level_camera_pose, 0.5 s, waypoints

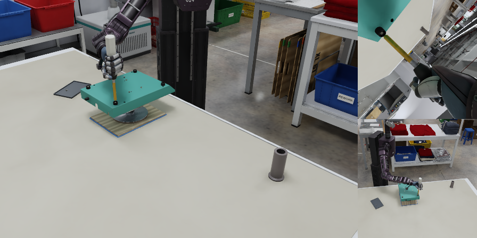R -228 440 1003, -32 8 -94, 94 13 -31, 0, tips 29 53 86, 16 31 58, 4 30 58, -8 26 54, -18 25 52. Base. Camera 705, 0 51 86, 100 -1 0
R443610501468508406594513469000t500500500i500500500m500500500r500500500l500500500 B500500500

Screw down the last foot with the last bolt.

R452600516504525403598520509000t499503499i501508491m500510491r499511490l500508486
